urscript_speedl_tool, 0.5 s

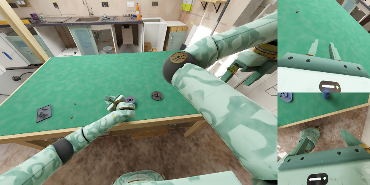R 376 247 269, 0 100 0, 99 0 11, 110. L -189 479 368, -63 43 65, 63 -19 75, 36. Base. Camera 553, 0 74 67, 100 0 0

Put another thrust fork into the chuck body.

speedl(in_tool([0.000, 0.000, 0.000, 0.00, 0.00, 0.00]), a=5) # right
rq_move(0) # right
speedl(in_tool([0.087, -0.116, 0.131, 0.83, -0.42, -0.82]), a=5) # left
rq_move(172) # left
set_base([0.000, 0.000, 0.000])
